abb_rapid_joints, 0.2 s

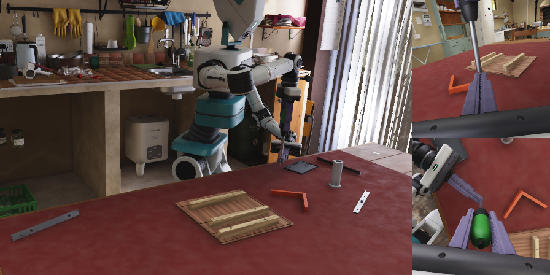R joints 99 55 -84 122 -78 99 36, 371 -218 238, 0 -1 -100, 52 -85 0, 30. L joints 24 12 -59 84 -66 35 -89, 369 -209 96, 1 -100 -6, -100 -1 0, 0. Torso joints 351. Base. Camera 589 -1949 702, -29 91 -29, 95 31 5
T_ROB_R: MoveAbsJ [99.1,55.0,-84.0,121.7,-78.3,99.1,36.1], vmax, fine, tool0;
T_ROB_R: g_MoveTo 30.0;
T_ROB_L: MoveAbsJ [24.4,11.7,-58.7,84.1,-65.7,35.2,-88.8], vmax, fine, tool0;
T_ROB_L: g_MoveTo 0.3;
Set_torso [350.6];
Set_base [0.0,0.0,0.0];

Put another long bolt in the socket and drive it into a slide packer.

T_ROB_R: MoveAbsJ [98.3,55.4,-84.4,122.2,-79.3,98.3,36.1], vmax, fine, tool0;
T_ROB_R: g_MoveTo 0.0;
T_ROB_L: MoveAbsJ [24.2,11.6,-58.3,84.1,-65.2,35.4,-89.2], vmax, fine, tool0;
T_ROB_L: g_MoveTo 4.6;
Set_base [-0.1,0.0,0.0];
